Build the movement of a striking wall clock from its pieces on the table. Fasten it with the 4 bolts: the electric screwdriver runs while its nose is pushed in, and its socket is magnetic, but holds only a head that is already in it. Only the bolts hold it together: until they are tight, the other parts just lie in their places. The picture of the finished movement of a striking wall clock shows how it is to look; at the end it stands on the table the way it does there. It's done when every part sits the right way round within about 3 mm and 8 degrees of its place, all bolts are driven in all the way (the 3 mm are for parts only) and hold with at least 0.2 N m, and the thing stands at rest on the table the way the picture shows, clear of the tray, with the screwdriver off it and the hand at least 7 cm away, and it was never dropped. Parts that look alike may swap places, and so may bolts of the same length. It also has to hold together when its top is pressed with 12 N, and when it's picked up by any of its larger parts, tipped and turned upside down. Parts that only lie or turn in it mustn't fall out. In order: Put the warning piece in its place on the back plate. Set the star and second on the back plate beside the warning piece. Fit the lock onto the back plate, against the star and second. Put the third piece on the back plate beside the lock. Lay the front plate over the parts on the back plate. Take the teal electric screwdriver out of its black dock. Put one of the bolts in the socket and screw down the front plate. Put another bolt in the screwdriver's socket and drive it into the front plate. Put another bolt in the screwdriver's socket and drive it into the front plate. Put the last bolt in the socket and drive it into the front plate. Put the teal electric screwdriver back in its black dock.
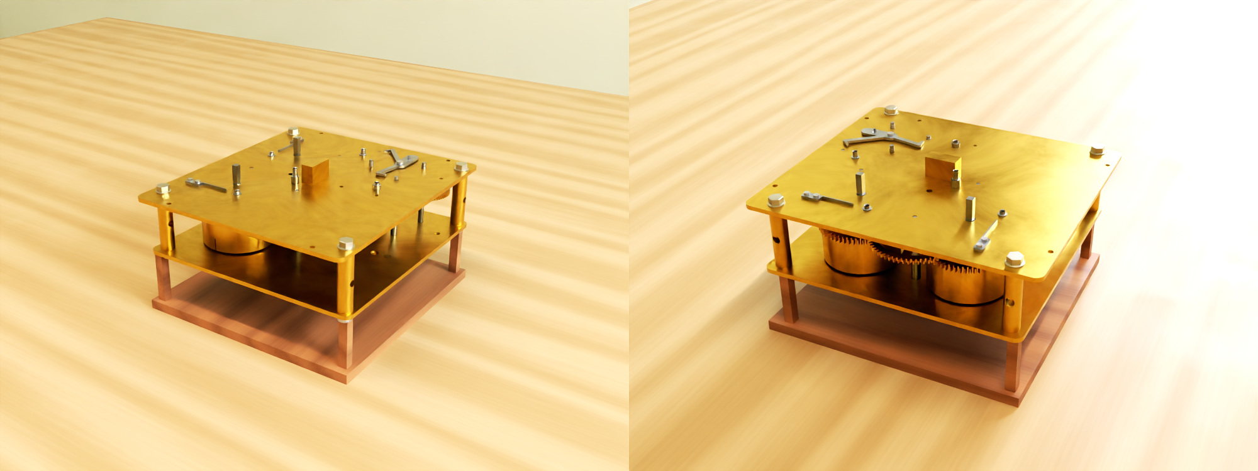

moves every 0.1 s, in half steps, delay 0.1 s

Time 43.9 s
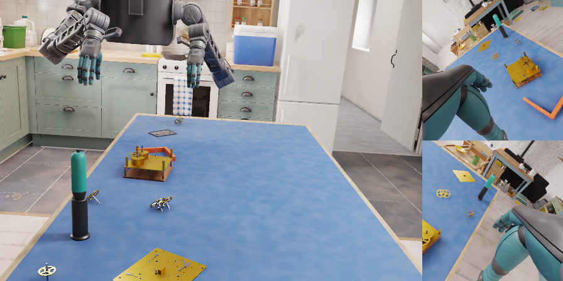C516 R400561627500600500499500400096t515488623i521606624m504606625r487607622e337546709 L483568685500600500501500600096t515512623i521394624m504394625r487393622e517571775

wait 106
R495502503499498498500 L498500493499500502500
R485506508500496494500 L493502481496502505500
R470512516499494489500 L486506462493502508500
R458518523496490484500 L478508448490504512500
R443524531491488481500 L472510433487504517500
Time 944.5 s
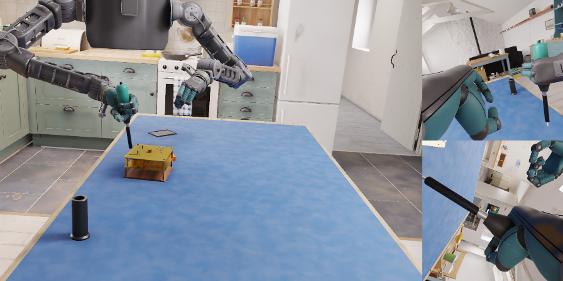C516 R437580571506523403600494505000t512534622i519538620m506542576r490538573e324540622 L474577600459586468506537593003t517466606i518440608m507456574r490460566e532561720

R508474563485476510500 L472544508513504464500
R509490555489480507500e489490503 L471558508511502464500
R506504542493486504500 L471570508509500463500
R501518523495492503500 L472582508506498464500
R501532511 L472592508505496468500
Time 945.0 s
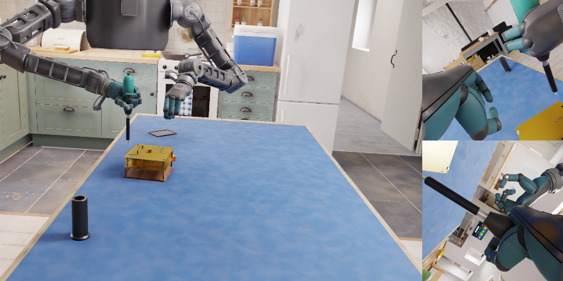C516 R440575586524512404597504524000t512534622i519538620m506542576r490538573e319537623 L468590603489597479519523596004t517467606i518439608m507457574r490460566e525566712

R501534502 L474592509504494472500
R501532498 L479586506503494476500
R499524498 L487570502501496484500
R499516498 L494548500499498489500
R501508498 L498528499500498494500
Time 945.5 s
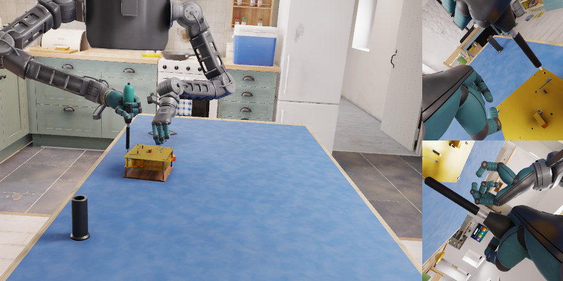C516 R440583588525511404597505526000t512534622i519538620m506542576r490538573e320541625 L463613604512598483519515597004t517467606i518439608m507457574r490460566e514574711

L498512499
hold
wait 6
R500500500
hold
hold
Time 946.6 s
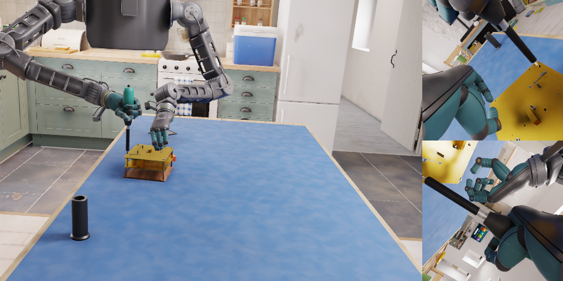C516 R440584587525511404597505526000t512534622i519538620m506542576r490538573e321542625 L463616605515597483519514597004t517467606i518439608m507457574r490460566e512575712

R500500500
R498502501
R496504501500500500500e501498498
R496506501501500498500
hold
hold
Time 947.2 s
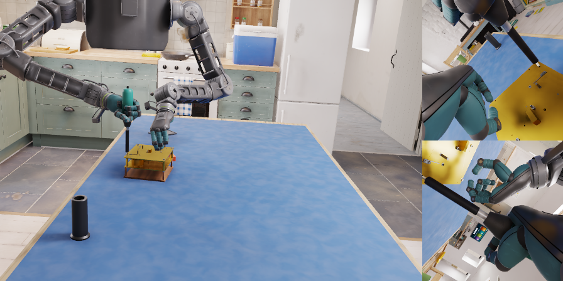C516 R439586588525510404597504526000t512534622i519538620m506542576r490538573e320542625 L463616605515597483519514597004t517467606i518439608m507457574r490460566e512575712

R500500500500500500500
hold
hold
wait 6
R498500499
R498502499
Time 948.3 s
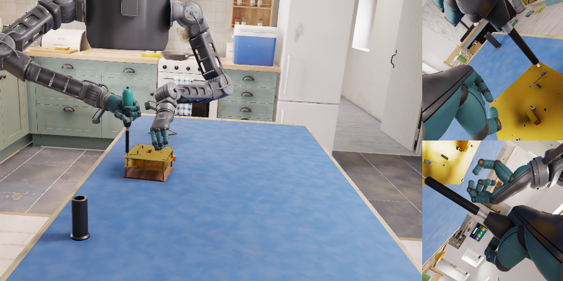C516 R439586588525510404597504526000t512534622i519538620m506542576r490538573e320542625 L463616605515597483519514597004t517467606i518439608m507457574r490460566e512575712

hold
R500502500
hold
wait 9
R500502500
R500504500
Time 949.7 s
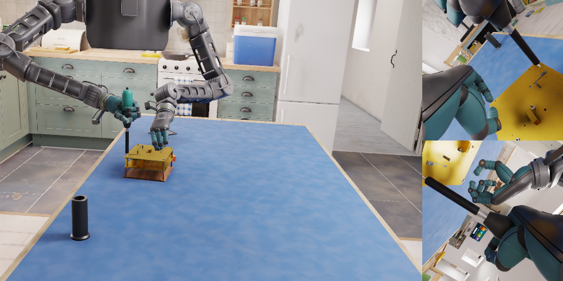C516 R439586588525510404597504526000t512534622i519538620m506542576r490538573e320543626 L463616605515597483519514597004t517467606i518439608m507457574r490460566e512575712

R500506500
R500506500
hold
Ri506477483
hold
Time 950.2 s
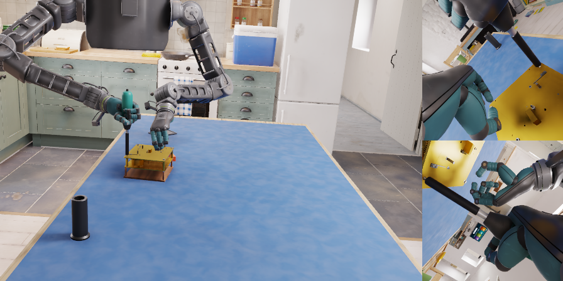C516 R439588588525510404597504526000t512534622i519538620m506542576r490538573e321543626 L463616605515597483519514597004t517467606i518439608m507457574r490460566e512575712

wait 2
R499500498
R499506498
R500512500
R499516502i505478484
R499514502
hold
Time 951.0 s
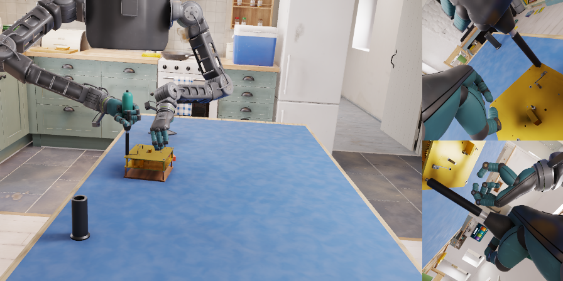C516 R439589587525510404597503526000t512535622i519538620m506542576r490538573e321544626 L463616604515597483519514597004t517467606i518439608m507457574r490460566e512575712

R498510501
R497512503
Ri506477483
hold
hold
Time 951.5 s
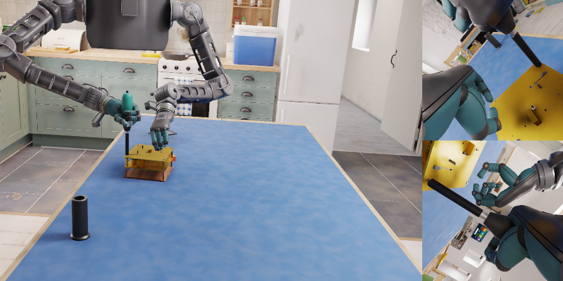C516 R439589587525511404597503526000t512535622i519538620m506542576r490538573e321544626 L463616604515597483519514597004t517467606i518439608m507457574r490460566e512575712

R499512504i505478484
hold
hold
R497512503
Ri506477483
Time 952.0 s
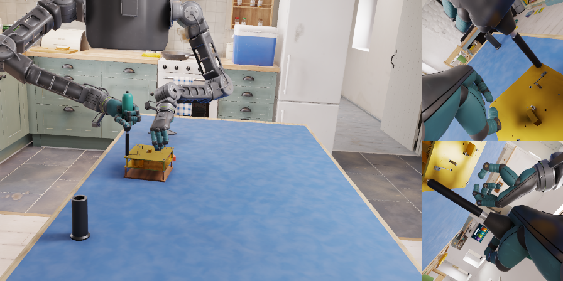C516 R439590587525511404597504526000t512535622i519538620m506542576r490538573e321544626 L463616604515597483519515597004t517467606i518439608m507457574r490460566e512575712

hold
hold
R499512504
hold
R497512503i505478484
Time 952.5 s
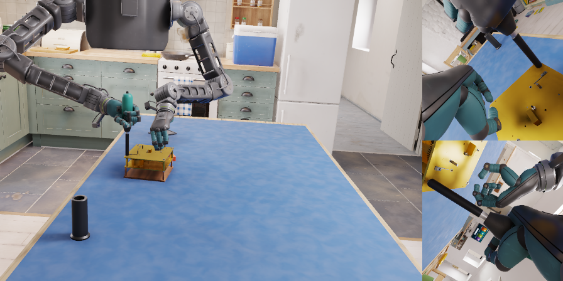C516 R439590587525511404597503526000t512535622i519538620m506542576r490538573e321544626 L463616604515597483519515597004t517467606i518439608m507457574r490460566e512575712

R497512503
hold
R499514504i506477483
hold
R497512503
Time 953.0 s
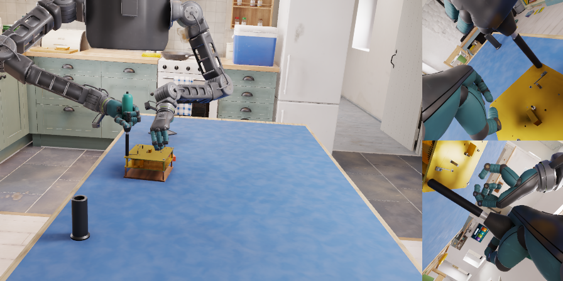C516 R439590587525511404597503526000t512535622i519538620m506542576r490538573e321544626 L463616604515597483519515597004t517467606i518439608m507457574r490460566e512575712

hold
hold
R499512504
hold
hold
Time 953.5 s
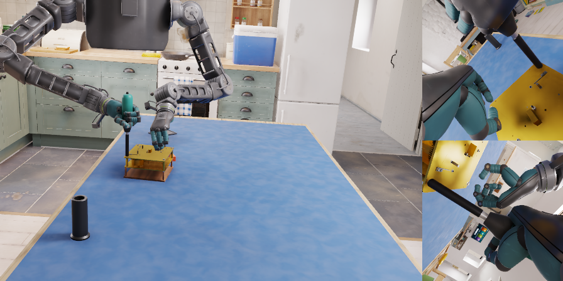C516 R439590587526511404596503526000t512535622i519538620m506542576r490538574e321544626 L463616604515597483519514597004t517467606i518439608m507457574r490460566e512575712

hold
hold
Re474642663
R497512503
Ri505478484
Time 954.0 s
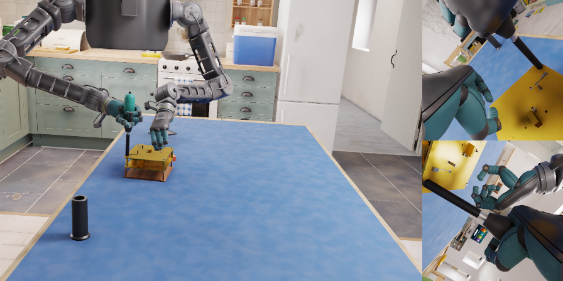C516 R441590588526512404596504527000t512535622i519537620m506542576r490538574e319555637 L463616604515597483519514597004t517467606i518439608m507457574r490460566e512575712

R482510499
R492504500
R498500499i505477483
R498494501
R495484503
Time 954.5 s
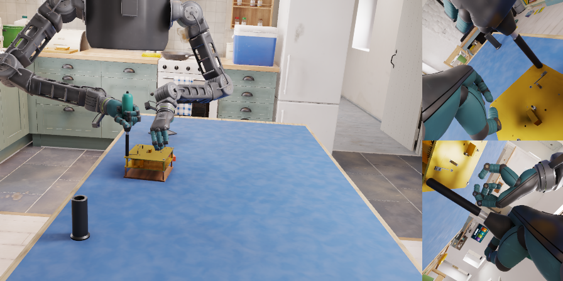C516 R439589587525511404597504526000t512535622i519538620m506542576r490538573e317561645 L463616604515597483519514597004t517467606i518439608m507457574r490460566e512575712

R498478501
R500470500
R502474499
R502480499
R502488499
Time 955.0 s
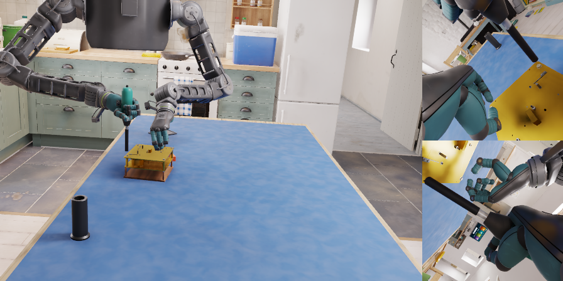C516 R439584588525510404597504526000t512535622i519538620m506542576r490538573e316559644 L463616604515597483519514597004t517467606i518439608m507457574r490460566e512575712

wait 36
Ri506477483
hold
hold
hold
hold
hold
hold
hold
hold
hold
R498496499 L500498500
R497488497505504497500 L500492500
R496478493506506493500 L501484498
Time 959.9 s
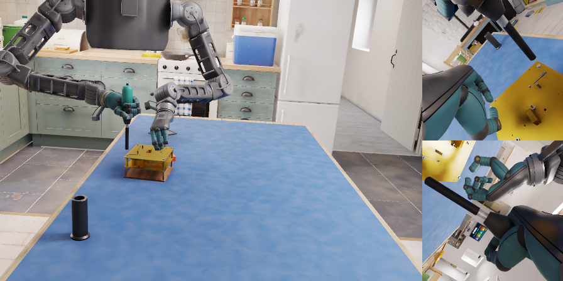C516 R439583587525510404597504525000t512535622i519538620m506542576r490538573e316559644 L463616605515597483519514597004t517467606i518439608m507457574r490460566e512575712

R496466486510510488500 L506474495499500502500
R491458481513514485500 L509466492499498504500
R488452476516518482500e503494490 L516458488498496506500
R485448473519520479500 L522456482497494510500
R483452472519520477500 L532456478496494513500
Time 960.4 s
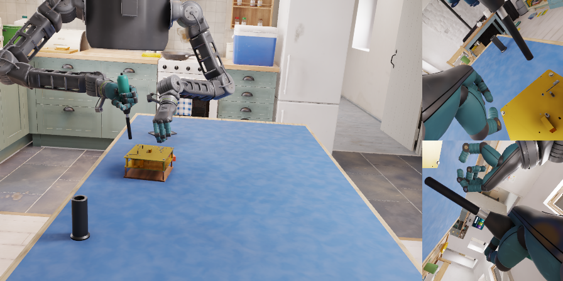C516 R436573583515517403598489513000t512535622i519538620m506542576r490538573e316558643 L465608603512598482516516597004t517467606i518439608m507457574r490460566e514574711

R483458474518520476500 L538458476495492515500
R480466475518522476500 L540458477494492515500
R480470475518522476500 L538458476494492515500
R478474475518520476500 L540460477494492515500
R478476477518520476500 L544462480494492515500
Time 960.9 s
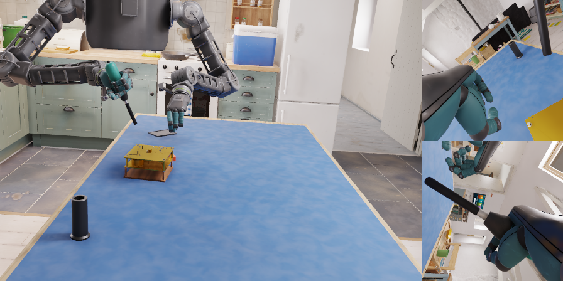C516 R430564576502531405594467491000t512535622i519538620m506542576r490538573e318560643 L475597596501597477507522597004t517467606i518439608m507457574r490460566e519571710

R475480478518520476500e505504504 L544462484492492512500
R475486478518520476500 L546464486492492512500
R473492477516520475500 L544462486492492512500
R472498481516520475500 L543460488490492512500
R472504483518520476500 L542458492490492512500
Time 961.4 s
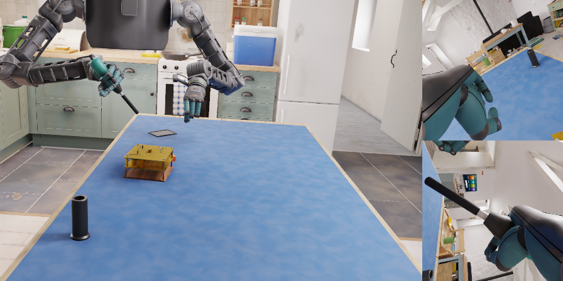C516 R423561570495545411581450469000t512535622i519538620m506542576r490538573e319562645 L486586592491595470497529596004t517467606i518439608m507457574r490460566e524567712

R472506483516518475500 L541462496490492512500e523484513
R474510484515518479500 L538466497491494510500
R478512489511516483500 L534472500494496507500
R485510494508510488500 L523482499496496505500
R491508495504506493500 L513490498497496503500
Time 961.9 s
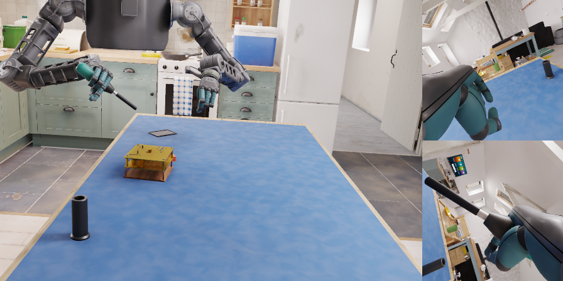C516 R417565567491557418564440451000t512535622i519538620m506542576r490538573e321566650 L495577591485592463489536593004t517467606i518439608m507457574r490460566e529563715

L504496499
R498500499
hold
hold
hold
R500498500502500499500 B502500502
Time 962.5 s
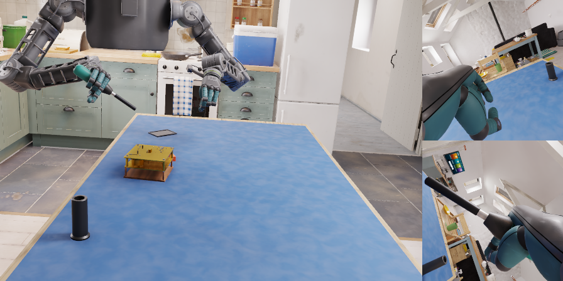C516 R416565566491558419562440450000t512535622i519538620m506542576r490538574e321566651 L496577591484591462487537592004t517467606i518439608m507457574r490460566e529563716

B511497509
B525493521
B539489534
B550485543
B556482548
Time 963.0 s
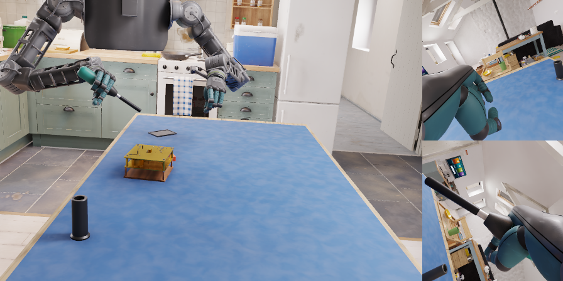C516 R424566557496558419564440453000t512535622i519538620m506542576r490538573e324566637 L503577587486591461482537591004t517467606i518439608m507457574r490460566e529563713

R501498498 B557480550
B553479548
B545479542
B534483533
B521489521
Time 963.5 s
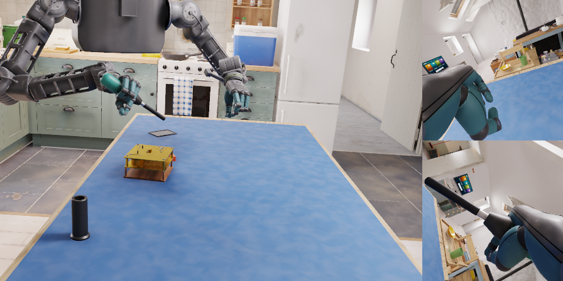C516 R449565531510558419571439465000t512535622i519538620m506542576r490538574e337566592 L521576573493591459467537587004t517467606i518439608m507457574r490460566e525563703

L503500503500500500500
L499502504
hold
hold
hold
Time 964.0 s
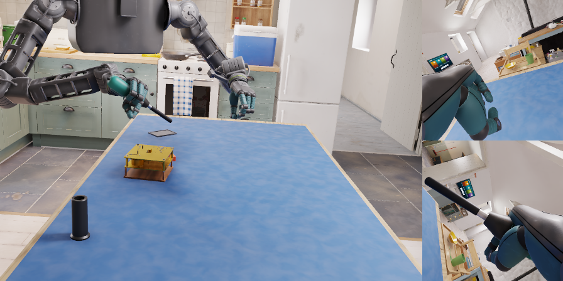C516 R453566527513559420573440467000t512535622i519538620m506542576r490538573e340566584 L525577572495591459464537586004t517467606i518439608m507457574r490460566e524563701

hold
hold
hold
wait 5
R499500498501502502500
R496504493500504506500
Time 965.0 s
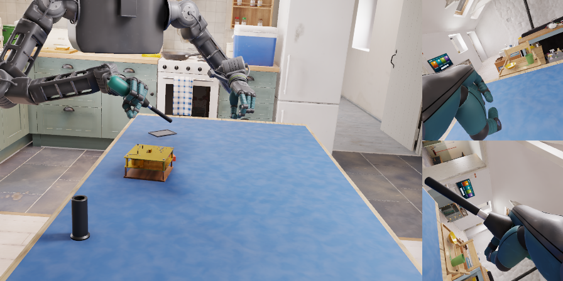C516 R453566527513559420573440467000t512535622i519538620m506542576r490538573e340566584 L525577572495591459464537586004t517467606i518439608m507457574r490460566e524563701

R492508485496506513500
R488514478494508519500
R486518471494512525500
R482522463493514529500
R480520463493516531500
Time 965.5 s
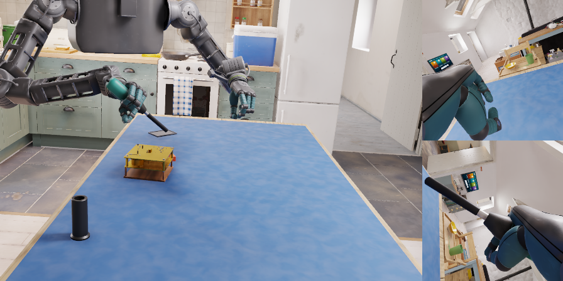C516 R450569522500556417578448465000t512535622i519538620m506542576r490538573e342566582 L525577572495591459464537586004t517467606i518439608m507457574r490460566e524563701

R477520464490516533500
R479516467492516533500
R477514466493516531500
R475510465493516531500
R474510469493516531500
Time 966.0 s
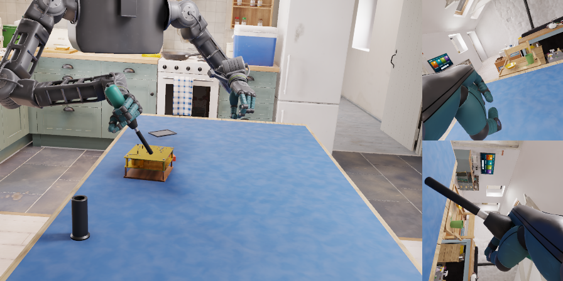C516 R444573512473545415584469457000t512535622i519538620m506542576r490538573e347565579 L525577572495591459464537586004t517467606i518439608m507457574r490460566e524563701

R473506471493516531500
R471502471495518532500i505477483
R469498470495518532500
R471498472495518532500e513488483
R471496477493516529500
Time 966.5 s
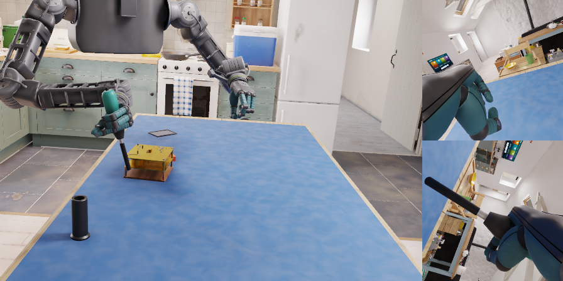C516 R435574504449527418583490445000t512535622i519538620m506542576r490538573e351564576 L525577572495591459464537586004t517467606i518439608m507457574r490460566e524563701

R473494477495514524500
R480496484499510518500
R486498490498508512500
R493498496
hold
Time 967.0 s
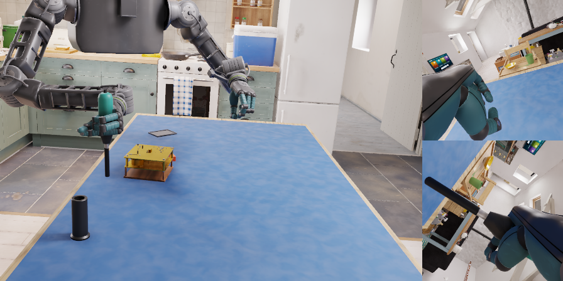C516 R428573499436510424577504436000t512535622i519538620m506542576r490538573e354562573 L525577572495591459464537586004t517467606i518439608m507457574r490460566e524563701

hold
hold
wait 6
R495500494
R491500489
R483502480
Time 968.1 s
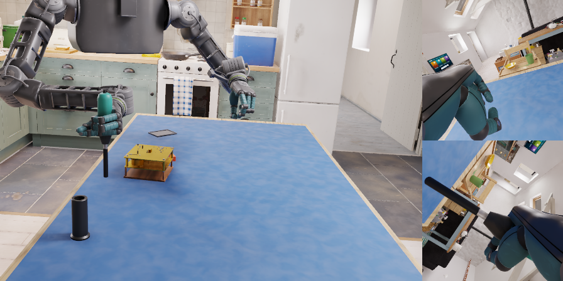C516 R428573499436511424577504436000t512535622i519538620m506542576r490538573e353562573 L525577572495591459464537586004t517467606i518439608m507457574r490460566e524563701

R478502475
R470504466
R464506458
R463508458
R467510463
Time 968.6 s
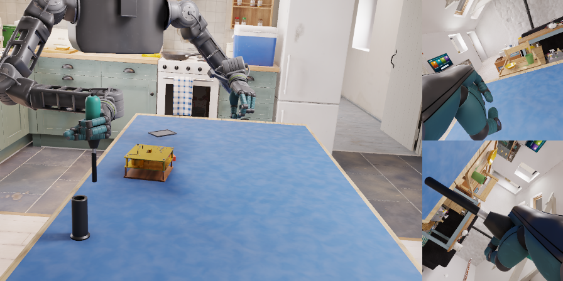C516 R420575490436510424576504436000t512535622i519538620m506542576r490538573e348560572 L525577572495591459464537586004t517467606i518439608m507457574r490460566e524563701

R477514472
R483518478502500501500
R489522486
R495524494
R500524500
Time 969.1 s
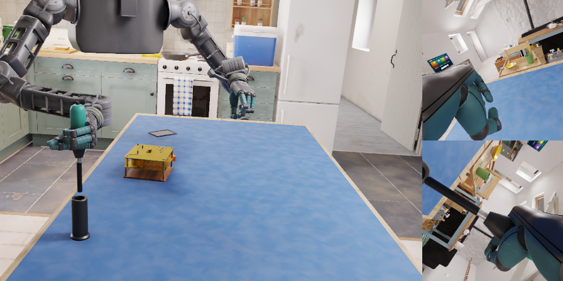C516 R415579485435510424576505436000t512535622i519538620m506542576r490538573e346559572 L525577572495591459464537586004t517467606i518439608m507457574r490460566e524563701

R502522501
R502522499
R500522500
R499526502
R501530502e506502500
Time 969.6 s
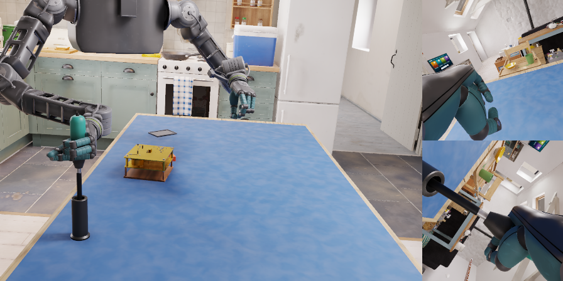C516 R415585485435510424576505436000t512535622i519538620m506542576r490538573e347561573 L525577572495591459464537586004t517467606i518439608m507457574r490460566e524563701

R502536501
R501534498
R498538499
R499540502
R500536500
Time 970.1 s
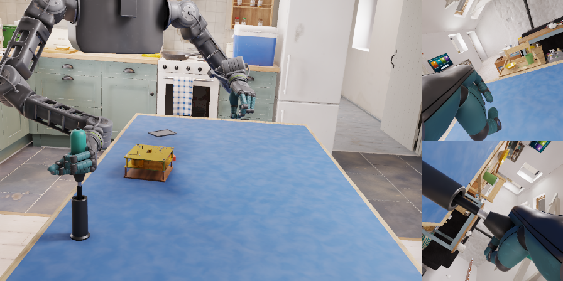C516 R415595485435510424576505436000t512535622i519538620m506542576r490538573e350562574 L525577572495591459464537586004t517467606i518439608m507457574r490460566e524563701

R500530500
R499522498
R498516499
R500508500
hold
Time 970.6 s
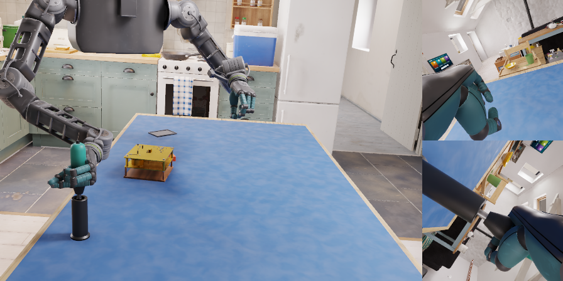C516 R415602485435510424576505436000t512535622i519538620m506542576r490538573e352564576 L525577572495591459464537586004t517467606i518439608m507457574r490460566e524563701

hold
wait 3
R501500498
R501502498
R501504498
R500504500
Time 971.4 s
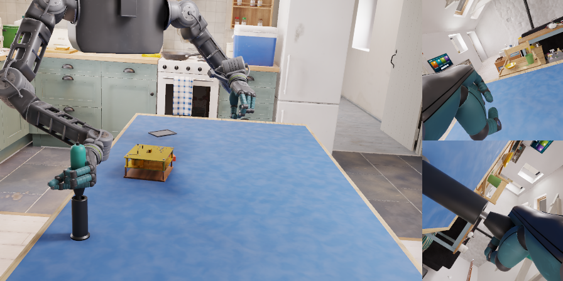C516 R415603485436510424576505436000t512535622i519538620m506542576r490538573e352564576 L525577572495591459464537586004t517467606i518439608m507457574r490460566e524563701

R500506500
R501508498
R501510498
R501508498
hold
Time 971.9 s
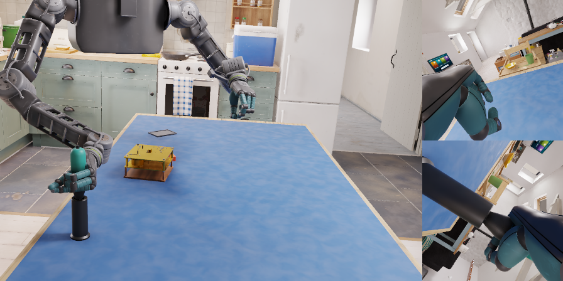C516 R415606485436510424576505436000t512535622i519538620m506542576r490538573e354565576 L525577572495591459464537586004t517467606i518439608m507457574r490460566e524563701

R502502501
hold
hold
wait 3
R501500498500500500500t514534482i504481487m500499496r500501495
Rt512524491i501492496m500500503r500500496
